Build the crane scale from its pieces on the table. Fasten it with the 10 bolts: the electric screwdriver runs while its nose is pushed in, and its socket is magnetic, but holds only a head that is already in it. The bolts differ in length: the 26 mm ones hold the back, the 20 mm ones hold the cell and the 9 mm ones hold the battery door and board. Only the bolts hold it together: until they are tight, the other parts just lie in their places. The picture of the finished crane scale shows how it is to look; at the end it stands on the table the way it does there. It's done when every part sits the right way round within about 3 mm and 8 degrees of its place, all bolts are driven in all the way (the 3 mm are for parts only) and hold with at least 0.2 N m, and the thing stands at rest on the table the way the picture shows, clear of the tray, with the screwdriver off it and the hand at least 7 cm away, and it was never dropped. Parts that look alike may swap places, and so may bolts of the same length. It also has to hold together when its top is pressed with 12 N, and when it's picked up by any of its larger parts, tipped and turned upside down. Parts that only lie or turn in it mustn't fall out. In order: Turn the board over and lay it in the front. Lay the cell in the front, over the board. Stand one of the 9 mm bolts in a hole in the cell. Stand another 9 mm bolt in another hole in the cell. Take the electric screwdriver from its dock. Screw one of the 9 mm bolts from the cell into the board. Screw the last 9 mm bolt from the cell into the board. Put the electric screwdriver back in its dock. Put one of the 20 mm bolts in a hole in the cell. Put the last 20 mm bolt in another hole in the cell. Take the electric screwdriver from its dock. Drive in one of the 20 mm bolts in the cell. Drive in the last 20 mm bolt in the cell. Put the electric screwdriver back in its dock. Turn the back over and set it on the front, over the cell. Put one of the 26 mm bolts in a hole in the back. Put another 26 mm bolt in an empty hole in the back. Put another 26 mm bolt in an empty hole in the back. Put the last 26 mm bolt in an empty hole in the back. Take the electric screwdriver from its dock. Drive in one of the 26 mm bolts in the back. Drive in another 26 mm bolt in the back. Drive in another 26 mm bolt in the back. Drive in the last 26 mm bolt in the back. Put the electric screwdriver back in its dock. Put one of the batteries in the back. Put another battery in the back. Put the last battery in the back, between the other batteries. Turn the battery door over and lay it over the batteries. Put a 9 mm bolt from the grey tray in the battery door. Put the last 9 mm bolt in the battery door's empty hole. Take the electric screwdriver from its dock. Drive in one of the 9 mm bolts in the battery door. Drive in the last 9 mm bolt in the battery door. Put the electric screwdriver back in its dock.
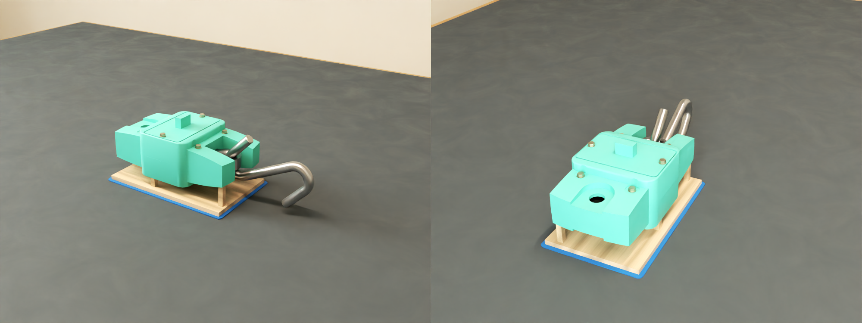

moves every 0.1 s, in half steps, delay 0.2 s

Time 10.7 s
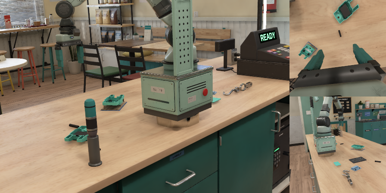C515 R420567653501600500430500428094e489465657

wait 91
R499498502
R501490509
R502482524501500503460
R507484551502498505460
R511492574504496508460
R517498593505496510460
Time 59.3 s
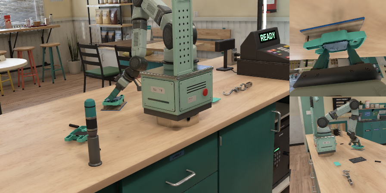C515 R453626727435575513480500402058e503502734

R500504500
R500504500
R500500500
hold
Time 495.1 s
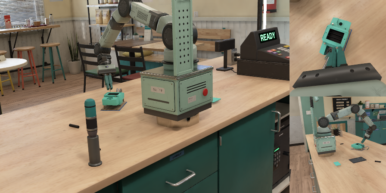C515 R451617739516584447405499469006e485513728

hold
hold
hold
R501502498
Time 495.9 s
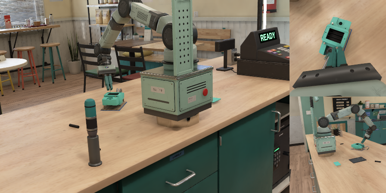C515 R451618739516584448405499469006e485513728

hold
R500502500
hold
hold
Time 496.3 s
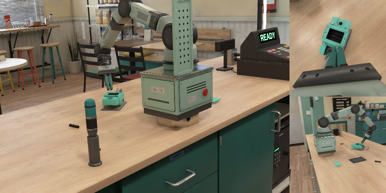C515 R451618739516583447405499469006e485513729

hold
hold
hold
hold
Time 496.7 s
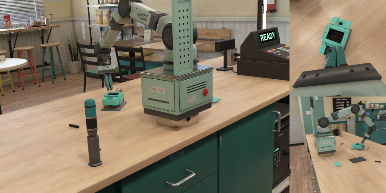C515 R451618739516583447405499469006e485513728

hold
hold
Re491502495
hold
hold
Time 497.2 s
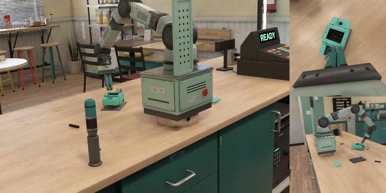C515 R451618739516583447405499469006e485513728

hold
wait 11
R500500500
hold
R501502498
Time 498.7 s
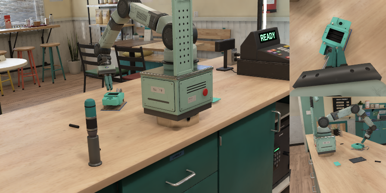C515 R451618739516583447405499469006e484513728

hold
hold
R500502500
hold
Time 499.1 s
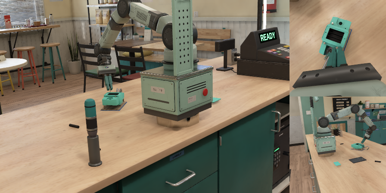C515 R451618739516584448405499469006e484513728

hold
R499502502
hold
R500504500
hold
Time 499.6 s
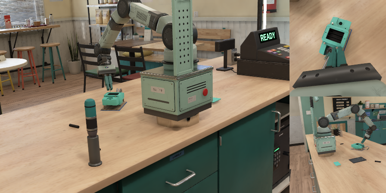C515 R451618739516583447405499469006e484513728

R499502497
R500502500
hold
hold
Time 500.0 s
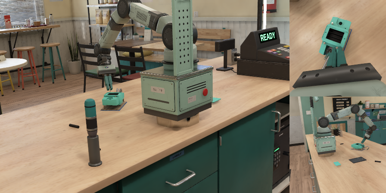C515 R451618739516583447405499469006e484513728

hold
hold
hold
hold
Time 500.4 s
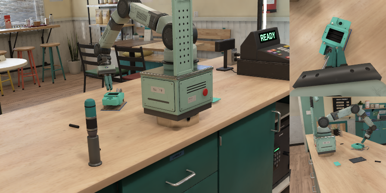C515 R451618739516583447405499469006e484513728

hold
Re491502495
hold
hold
hold
